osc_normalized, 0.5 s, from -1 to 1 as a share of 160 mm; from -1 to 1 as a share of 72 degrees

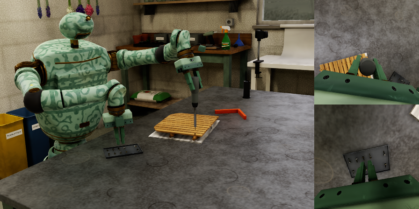R 575 -101 804, 0 6 -100, 47 88 5, 9. L 742 179 997, 42 -4 -91, -10 -99 0, 34. Base. Camera 1631 -921 1314, -69 68 -26, 71 71 -4

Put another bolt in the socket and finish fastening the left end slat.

[-0.009, -0.021, -0.014, -0.029, -0.002, 0.019, 0.83, 0.016, 0.012, -0.017, 0.000, 0.004, 0.007, 0.56, 0.000, 0.000, 0.000]
